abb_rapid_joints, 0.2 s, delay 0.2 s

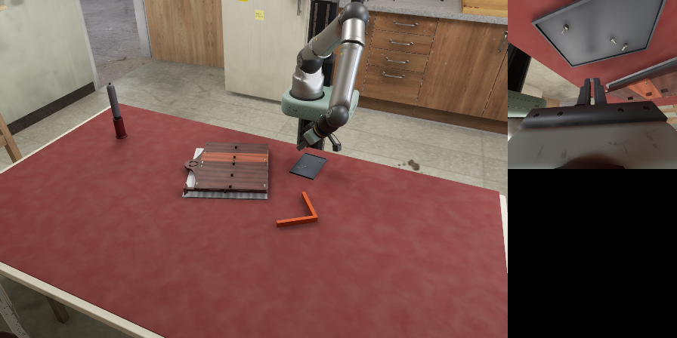R joints -48 44 -27 104 -10 61 -42, 458 108 817, -18 -57 -80, 95 -31 0, 6. Torso joints 452. Base. Camera 1688 443 1616, -75 -32 -58, -40 92 0
MoveAbsJ [-47.6,43.7,-27.1,104.2,-9.6,60.7,-41.9], vmax, fine, tool0;
g_MoveTo 6.1;
Set_torso [452.4];
Set_base [0.0,0.0,0.0];

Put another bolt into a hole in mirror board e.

MoveAbsJ [-37.8,33.1,-24.9,113.3,-6.0,45.2,-56.5], vmax, fine, tool0;
g_MoveTo 0.1;
Set_base [0.0,-0.1,0.0];
